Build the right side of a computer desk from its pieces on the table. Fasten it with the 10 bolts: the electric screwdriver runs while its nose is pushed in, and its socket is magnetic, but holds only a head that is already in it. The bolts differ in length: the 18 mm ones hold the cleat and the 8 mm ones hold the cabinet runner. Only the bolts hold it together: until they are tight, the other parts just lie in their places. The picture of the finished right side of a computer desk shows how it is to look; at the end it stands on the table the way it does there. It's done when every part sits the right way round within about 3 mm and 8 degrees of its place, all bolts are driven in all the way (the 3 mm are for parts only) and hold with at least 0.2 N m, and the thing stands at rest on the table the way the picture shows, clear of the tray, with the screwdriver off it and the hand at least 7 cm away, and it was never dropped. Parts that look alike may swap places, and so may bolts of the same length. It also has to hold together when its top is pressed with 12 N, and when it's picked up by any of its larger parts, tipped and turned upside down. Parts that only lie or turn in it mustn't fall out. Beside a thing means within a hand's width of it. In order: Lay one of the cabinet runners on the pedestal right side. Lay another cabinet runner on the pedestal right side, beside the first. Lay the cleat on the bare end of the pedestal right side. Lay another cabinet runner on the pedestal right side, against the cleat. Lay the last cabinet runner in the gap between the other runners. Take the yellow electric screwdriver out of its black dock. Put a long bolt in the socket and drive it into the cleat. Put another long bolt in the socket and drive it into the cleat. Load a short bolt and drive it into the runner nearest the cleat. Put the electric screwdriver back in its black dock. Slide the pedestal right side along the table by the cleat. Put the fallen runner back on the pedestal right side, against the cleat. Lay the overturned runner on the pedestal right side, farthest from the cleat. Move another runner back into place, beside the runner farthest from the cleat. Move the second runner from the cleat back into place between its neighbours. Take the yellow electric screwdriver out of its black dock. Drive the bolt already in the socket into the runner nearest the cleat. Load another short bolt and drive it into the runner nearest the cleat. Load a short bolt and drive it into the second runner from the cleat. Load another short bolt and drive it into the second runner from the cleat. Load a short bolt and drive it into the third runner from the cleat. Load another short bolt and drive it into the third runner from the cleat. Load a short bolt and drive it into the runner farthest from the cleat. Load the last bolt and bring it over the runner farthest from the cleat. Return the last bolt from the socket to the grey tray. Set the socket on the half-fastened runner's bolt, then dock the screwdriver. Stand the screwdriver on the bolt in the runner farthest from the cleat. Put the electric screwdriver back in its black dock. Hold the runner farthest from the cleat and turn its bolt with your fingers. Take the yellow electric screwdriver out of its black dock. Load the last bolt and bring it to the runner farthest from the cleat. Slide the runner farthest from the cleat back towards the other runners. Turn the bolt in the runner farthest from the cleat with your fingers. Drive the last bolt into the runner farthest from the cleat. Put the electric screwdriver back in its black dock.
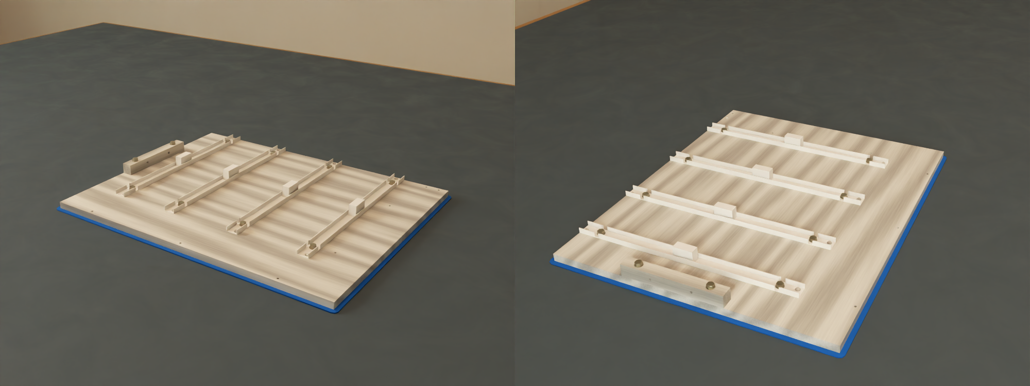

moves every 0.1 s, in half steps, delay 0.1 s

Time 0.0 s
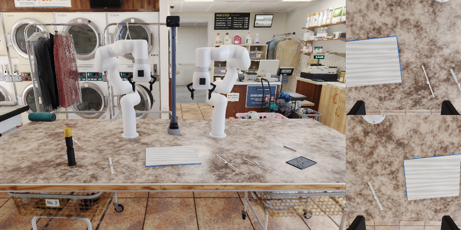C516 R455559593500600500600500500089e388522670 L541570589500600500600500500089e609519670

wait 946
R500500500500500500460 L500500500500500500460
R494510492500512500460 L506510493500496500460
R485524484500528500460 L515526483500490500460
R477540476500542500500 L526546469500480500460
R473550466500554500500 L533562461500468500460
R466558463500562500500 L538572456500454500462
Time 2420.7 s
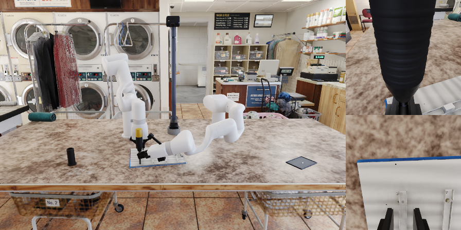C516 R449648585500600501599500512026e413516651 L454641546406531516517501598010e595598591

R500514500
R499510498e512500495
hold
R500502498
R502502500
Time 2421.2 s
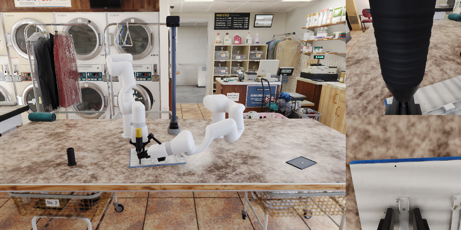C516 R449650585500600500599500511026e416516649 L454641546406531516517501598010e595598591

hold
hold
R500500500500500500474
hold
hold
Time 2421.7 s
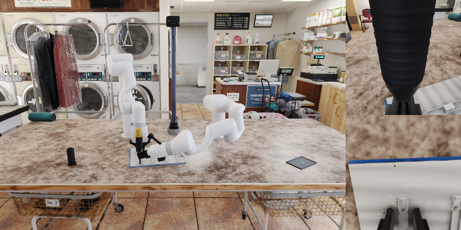C516 R449651585500600500599500512024e417516649 L454641546406531516517501598010e595598591

hold
hold
hold
hold
hold
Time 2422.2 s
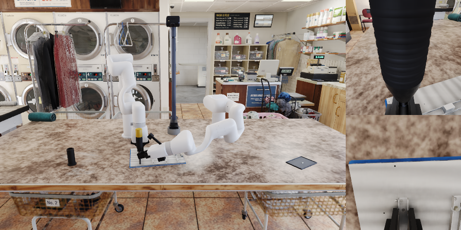C516 R449651585500600500599500512011e417516649 L454641546406531516517501598010e595598591

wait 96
L500500500502498500500
L500502500502494500500
L500502502500492500500
L500502502500492500500
L500502502500492500500
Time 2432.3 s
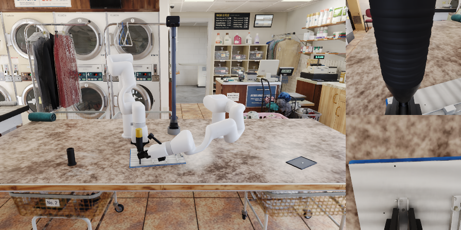C516 R449651585500600500599500512011e417516649 L454641546406531512513501599010e596597591

L500502500500490500500
hold
hold
hold
L500502500500498500500
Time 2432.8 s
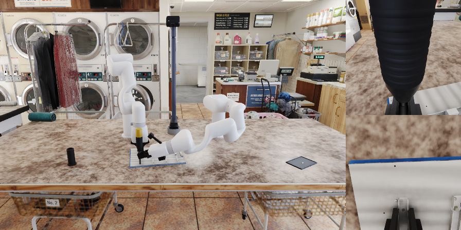C516 R449651585500600500599500512011e417516649 L454641547405530507508501600010e596597591

hold
hold
hold
hold
hold
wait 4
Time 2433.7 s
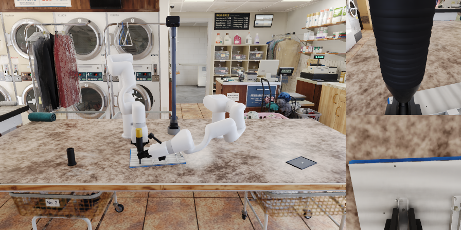C516 R449651585500600500599500512011e417516649 L454641547405530506507501600010e596597591

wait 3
L500502500500496500500
L502502500500492500500
L500502500500492500500
L500502500502492499500
L500502500500490498500
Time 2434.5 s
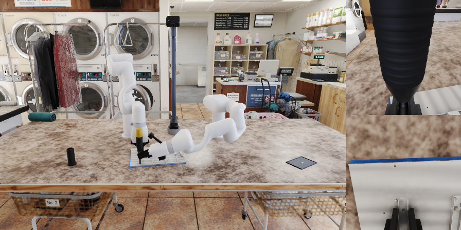C516 R449651585500600500599500512011e417516649 L454641547405530502503501600010e597597591

L500500500500492500500
L500500500500496500500
hold
hold
hold
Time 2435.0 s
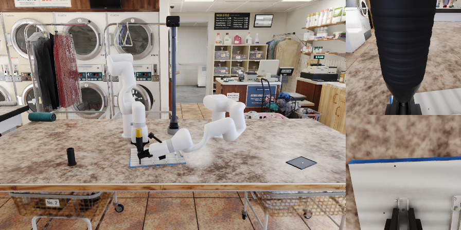C516 R449651585500600500599500512011e417516649 L454641547405530497497500600010e596596591

hold
hold
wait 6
Re488502497
L500500500500498500500
L500500500500496500500
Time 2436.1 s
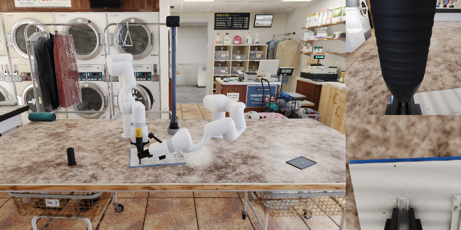C516 R449651585500600500599500512011e416516649 L454641547405531497497500600010e596596590

R502500500e486502497 L500500500500496500500
R504500501
L500500500500496500500
R506500501500502498500e487502495
R508500502 L500500500500496500500
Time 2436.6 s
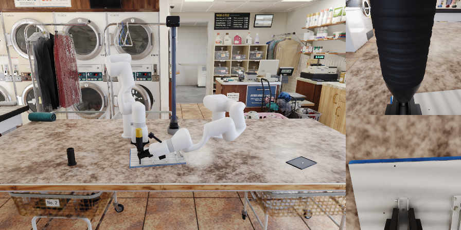C516 R449651585499600500599501512011e414516648 L454641547405530494494500600010e596595590

Re485502492
L500500500500498500500
R502500500 L500500500500498500500
R500500500500498498500
R496500499 L500502500500498500500
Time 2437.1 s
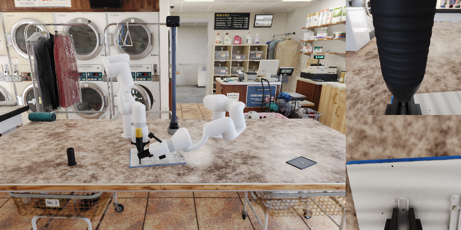C516 R449651585500600500599500511011e412517647 L454641547405530492491500600010e596595590

R494500499500496500500
L500502500500496500500
hold
R500500500500500500500 L500502500500498500500
L500502500500496500500
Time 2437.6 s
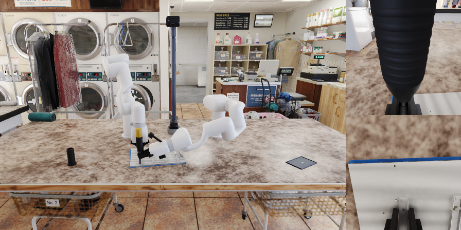C516 R449651585500600500599500512011e411517647 L454641547405530490489500599010e595595590

R502500500500502500500
R504500501 L500500500500496500500
R506500501
R508500502500502500500 L500500500500496500500
hold
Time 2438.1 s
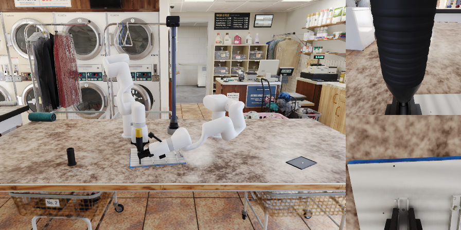C516 R449651585500600500599500511011e411517647 L454641547406530487486500599010e595594590

R504500501 L500500500500498500500
R500500500 L500500500500498500500
R498500500500498500500
R496500499500496500500 L500500500500498500500
R494500499
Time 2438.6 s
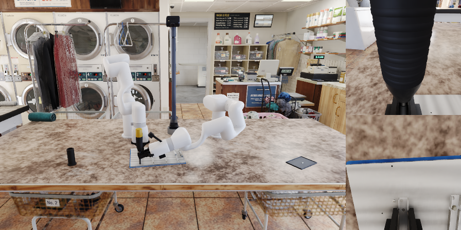C516 R449651585500600500599500511011e412517647 L454641547406530485485500599010e594594590

R492500500 L500500500500496500500
R496500501
R500500500 L500500500500498500500
R502500500 L500500500500496500500
R504500501500502500500
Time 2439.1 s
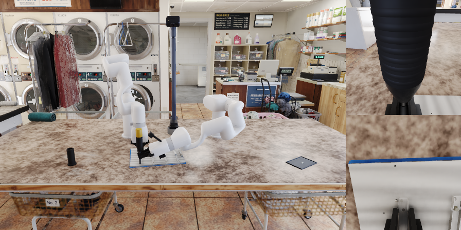C516 R449651585500600500599500512011e411517647 L454641547406530483482500598010e594594590

L500502500500496500500
R506500501
R506500501500502500500 L500502500500496500500
R506500501
hold
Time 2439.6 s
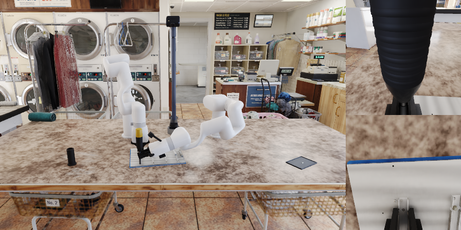C516 R449651585500600500599500511011e412517647 L454641547407530480479500598010e593593590

R502500500 L500502500500498498500
R500500500500498498500
R496500499 L500502500500498500500
R494500499500496500500 L500502500500498500500
R494500499 L500502500500496500500
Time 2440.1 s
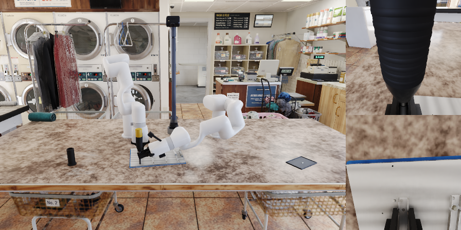C516 R449651585501600500599499511011e411517647 L454641547407531478477500597010e592592590

hold
R496500499 L502500500500500500500
hold
hold
hold
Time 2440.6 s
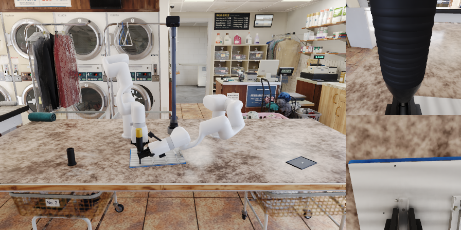C516 R449651585501600500599499512011e411517647 L454641547407530477476500597010e592592590

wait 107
L500502500
R498500500 L500502498500498500500
R500500500 L499502498500496500500
R504500501500502500500
L499502498500496500500
R506500501500502500500
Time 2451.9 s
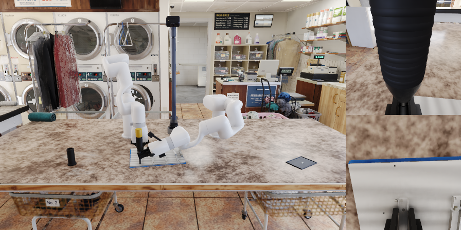C516 R449651585500600500599500512011e411517647 L454641547408531476474500597010e591592590

R508500502 L500502498498496500500
R508500502500502500500 L500502498498496500500
hold
R501500502 L500500498500498500500
R500500502500498500500 L500500498500496500500
